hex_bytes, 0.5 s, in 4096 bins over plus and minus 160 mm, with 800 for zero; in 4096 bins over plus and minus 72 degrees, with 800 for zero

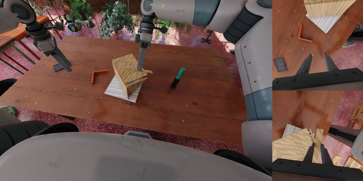R 20 365 376, -16 88 -45, 1 -45 -89, 26. L -393 373 396, 1 100 0, 50 -1 -86, 50. Base. Camera 631, 0 85 53, 100 0 0

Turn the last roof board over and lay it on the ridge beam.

8377B2A2CA0593F5A8FFF8008008008048027FB9B4800800800
